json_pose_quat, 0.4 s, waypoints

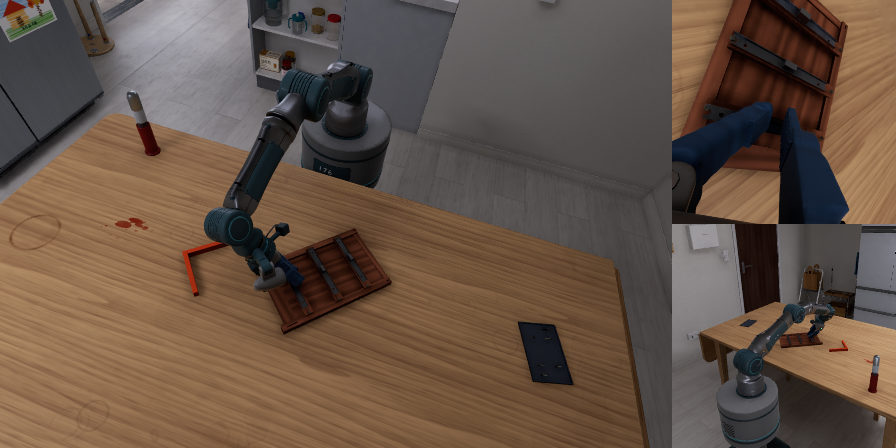R 725 91 47, -18 54 -82, 64 70 32, 16. Base. Camera 1164 266 887, -60 -13 -79, -32 94 9
{"arm": {"position": [0.725, 0.091, 0.047], "rotation": [0.181, -0.305, -0.905, -0.235], "gripper": 0.016}, "base": [0.000, 0.000, 0.000]}

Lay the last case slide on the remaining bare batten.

{"arm": {"position": [0.724, 0.093, 0.045], "rotation": [0.183, -0.302, -0.906, -0.235], "gripper": 0.011}}
